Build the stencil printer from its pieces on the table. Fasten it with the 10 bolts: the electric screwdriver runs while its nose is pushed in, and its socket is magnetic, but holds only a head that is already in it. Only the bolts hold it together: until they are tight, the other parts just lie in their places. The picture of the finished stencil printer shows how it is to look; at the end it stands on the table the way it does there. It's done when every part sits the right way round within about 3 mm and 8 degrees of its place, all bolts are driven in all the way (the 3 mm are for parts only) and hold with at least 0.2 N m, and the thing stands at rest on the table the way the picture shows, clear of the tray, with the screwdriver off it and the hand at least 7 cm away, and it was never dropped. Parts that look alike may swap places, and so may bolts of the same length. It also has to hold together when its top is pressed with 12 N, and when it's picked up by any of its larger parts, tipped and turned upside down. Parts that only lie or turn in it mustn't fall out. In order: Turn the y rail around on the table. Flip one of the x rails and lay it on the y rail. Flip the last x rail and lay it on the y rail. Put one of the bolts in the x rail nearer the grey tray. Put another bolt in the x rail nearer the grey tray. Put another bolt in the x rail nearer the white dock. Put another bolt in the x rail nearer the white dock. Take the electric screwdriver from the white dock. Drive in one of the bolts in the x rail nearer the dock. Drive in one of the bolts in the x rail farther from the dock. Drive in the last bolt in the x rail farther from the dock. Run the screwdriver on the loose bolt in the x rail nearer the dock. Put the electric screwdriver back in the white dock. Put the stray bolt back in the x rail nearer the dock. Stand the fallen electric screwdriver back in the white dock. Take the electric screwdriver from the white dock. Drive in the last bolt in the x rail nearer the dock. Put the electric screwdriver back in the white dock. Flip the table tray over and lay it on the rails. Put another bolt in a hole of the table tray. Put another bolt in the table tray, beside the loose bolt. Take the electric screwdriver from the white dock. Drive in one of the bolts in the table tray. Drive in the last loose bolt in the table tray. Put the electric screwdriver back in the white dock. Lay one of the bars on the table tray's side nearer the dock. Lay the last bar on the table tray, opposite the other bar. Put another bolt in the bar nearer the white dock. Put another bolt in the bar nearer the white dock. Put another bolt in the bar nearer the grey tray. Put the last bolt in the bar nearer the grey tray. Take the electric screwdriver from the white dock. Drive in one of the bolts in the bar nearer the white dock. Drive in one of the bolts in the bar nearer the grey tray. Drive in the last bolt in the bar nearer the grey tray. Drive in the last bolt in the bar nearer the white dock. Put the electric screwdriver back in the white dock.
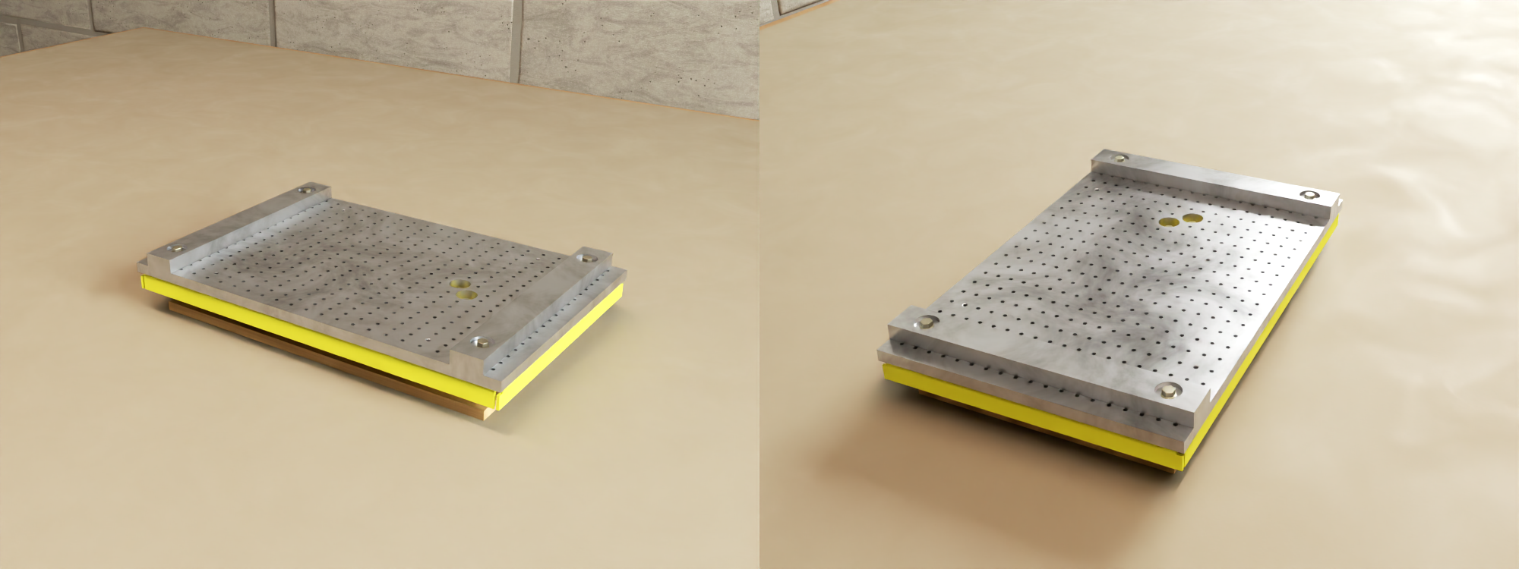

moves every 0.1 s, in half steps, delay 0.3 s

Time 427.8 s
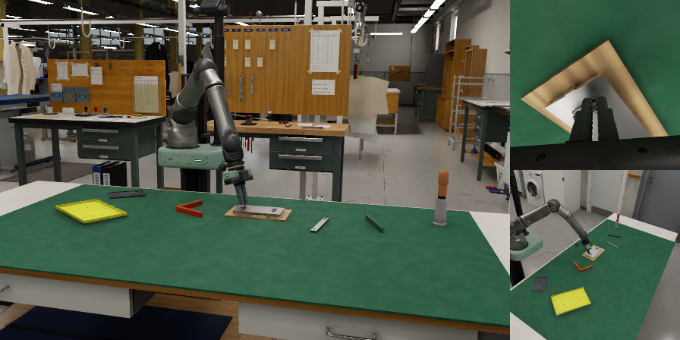C511 R494629715521596479569501572006e452504779

hold
R500502500
hold
hold
hold
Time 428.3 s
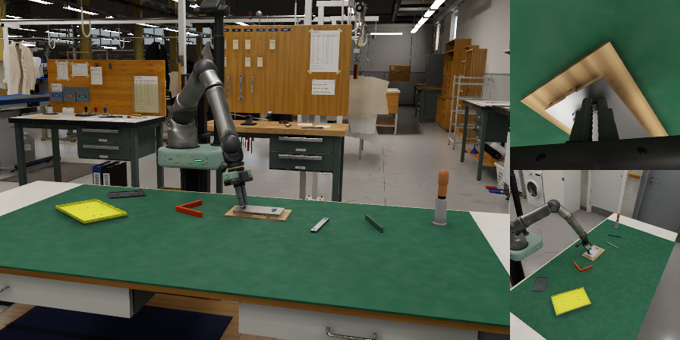C511 R494630715521595479569501572006e452505779

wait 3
R500502500500500500515
R500502500500500500505
hold
R500492498
R502478500
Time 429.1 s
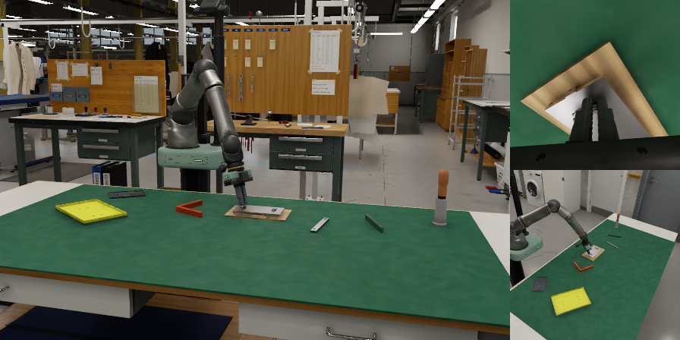C511 R494630715521595479569501572008e452505779

R500466500
R500464500
R500476500
hold
hold
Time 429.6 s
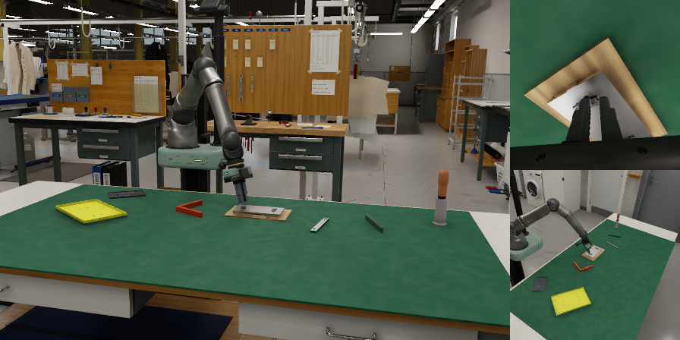C511 R494625715521595479569501572011e452502780

R500500500
hold
hold
hold
hold
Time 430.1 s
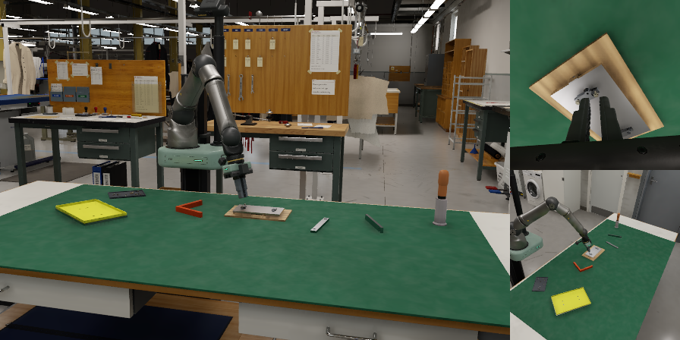C511 R494622715521595479569501572011e451500782

hold
hold
hold
hold
hold
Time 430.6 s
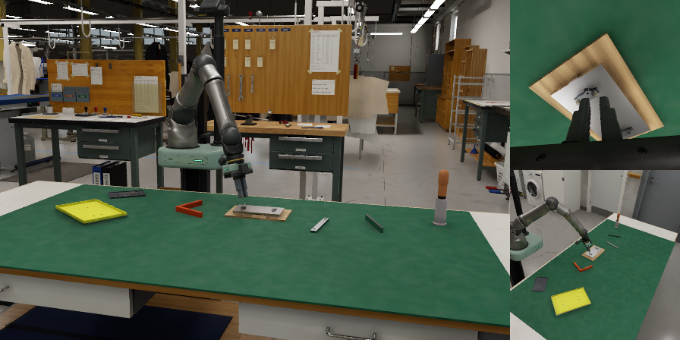C511 R494622715521595479569501572011e451500782

hold
hold
hold
hold
hold
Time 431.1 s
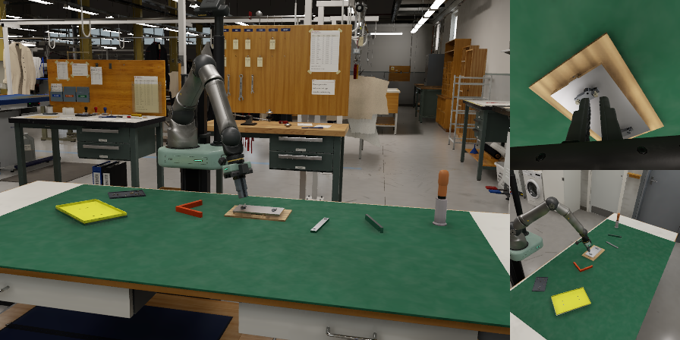C511 R494622715521595479569501572011e451500782

hold
hold
hold
hold
hold
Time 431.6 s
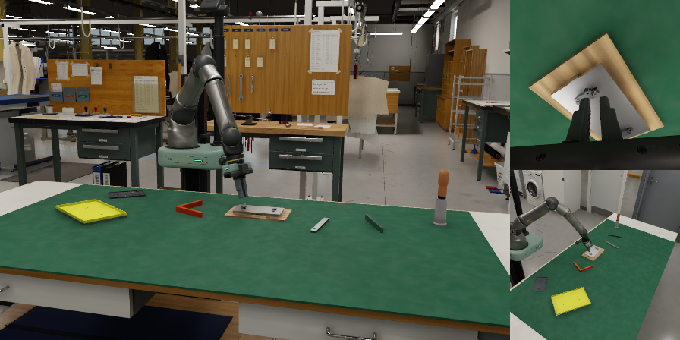C511 R494622715521595479569501572011e451500782

hold
hold
hold
hold
hold
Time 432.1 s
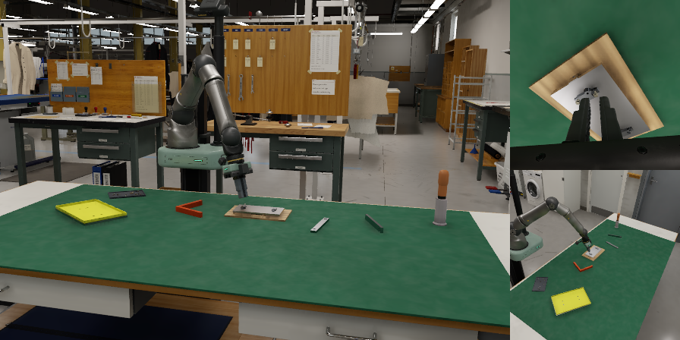C511 R494622715521595479569501572011e451500782

hold
hold
hold
hold
hold
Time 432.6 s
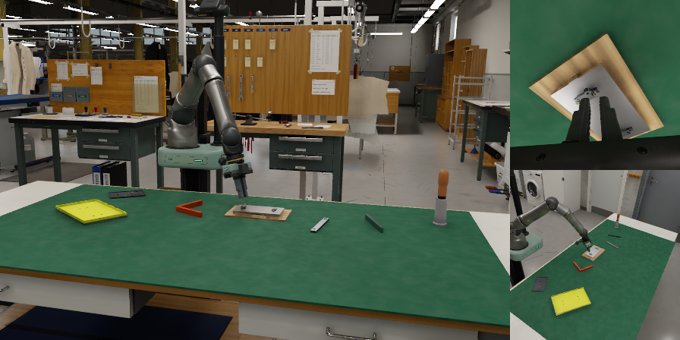C511 R494622715521595479569501572011e451500782

hold
hold
hold
hold
hold
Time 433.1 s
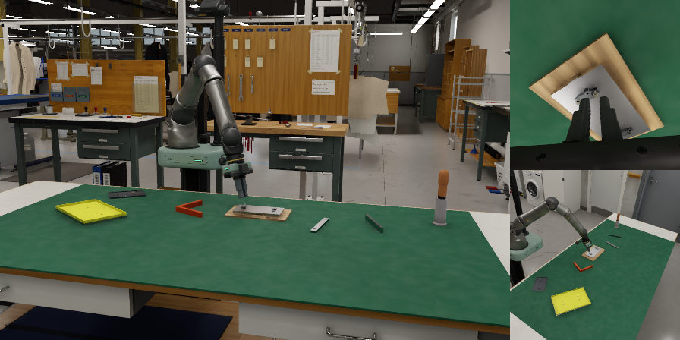C511 R494622715521595479569501572011e451500782

hold
hold
hold
hold
hold
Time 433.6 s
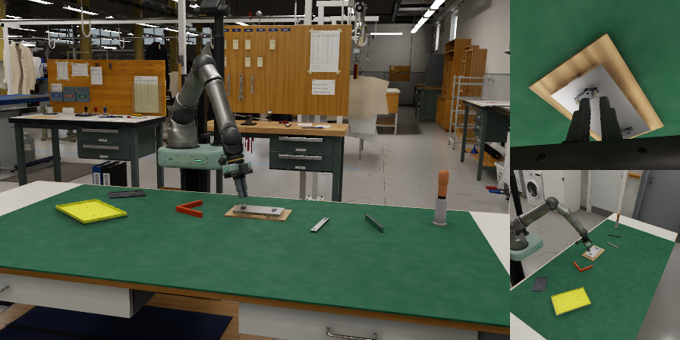C511 R494622715521595479569501572011e451500782

hold
hold
hold
hold
hold
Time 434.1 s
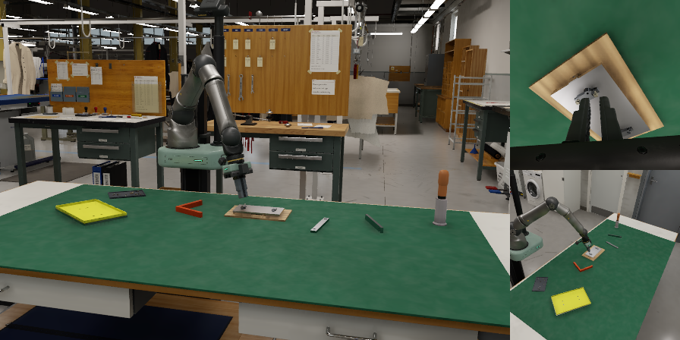C511 R494622715521595479569501572011e451500782

hold
hold
hold
hold
hold
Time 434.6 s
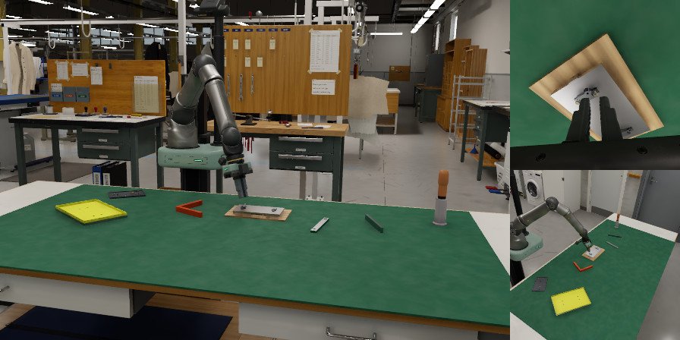C511 R494622715521595479569501572011e451500782

hold
hold
hold
hold
hold
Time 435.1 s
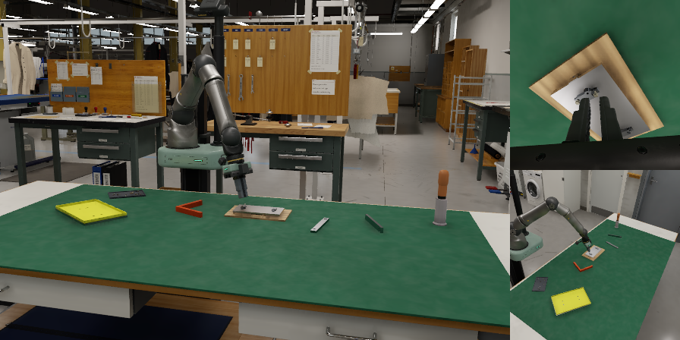C511 R494622715521595479569501572011e451500782

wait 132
B500505500
B500519500
B500534500
B500544501
B500546501
B500538500
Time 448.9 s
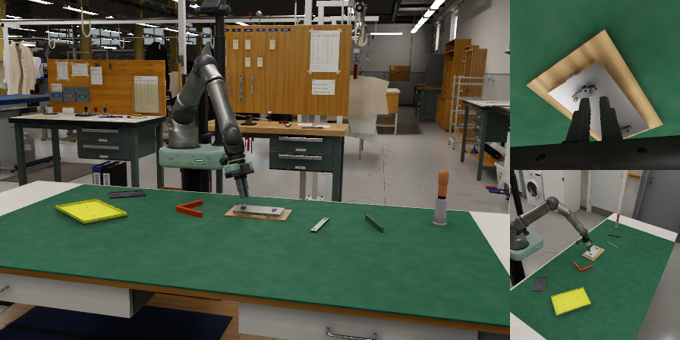C511 R496622714521595479569500572011e454500781

R500500500 B500523500
hold
hold
hold
hold
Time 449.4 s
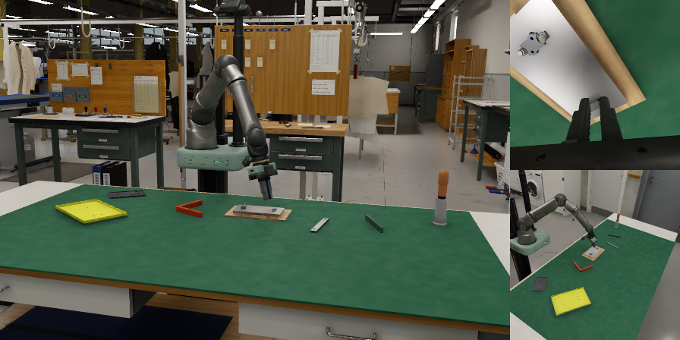C511 R518622709521596479569501572011e475500776

hold
hold
hold
hold
hold
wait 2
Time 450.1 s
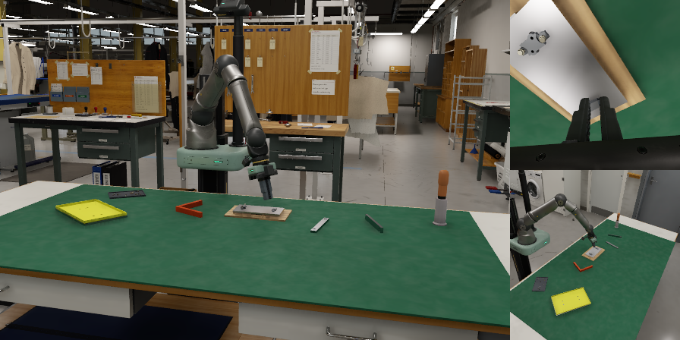C511 R517622709521595479569501572011e475500776

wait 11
R495498503500498500500
R488494505498496501500
R474490506495494505500
R462486505492490506500
R444486503490484506500
R430488502488480509504
R418490497485478511500
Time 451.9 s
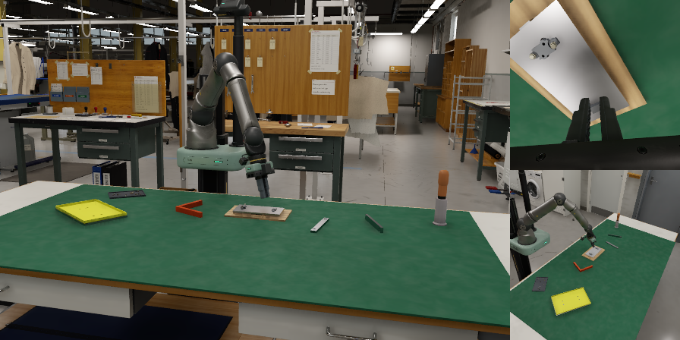C511 R513621710520595477566504575011e473498777

R414492490485476513497
R410496483484476515500
R409498478484476515500
R405500478484476515500
R404500479486478515500
